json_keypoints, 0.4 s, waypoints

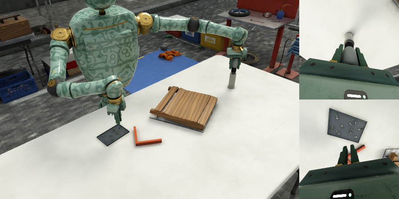R 501 -95 108, 0 0 -100, -77 64 0, 10. L 387 704 150, -1 0 -100, -49 -87 1, 36. Base. Camera 1468 -292 893, -77 30 -57, 40 92 -6
{"right": {"points": [501.6, -95.6, 227.9, 512.5, -105.0, 107.9, 489.5, -85.8, 108.0]}, "left": {"points": [387.7, 704.5, 270.3, 373.2, 679.4, 150.5, 401.0, 728.4, 150.1]}, "base": [0.0, 0.0, 0.000]}

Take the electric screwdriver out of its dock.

{"right": {"points": [501.8, -95.9, 228.1, 512.8, -105.3, 108.0, 489.8, -86.0, 108.2]}, "left": {"points": [387.5, 705.1, 292.6, 375.5, 684.1, 172.8, 398.4, 724.4, 172.4]}}
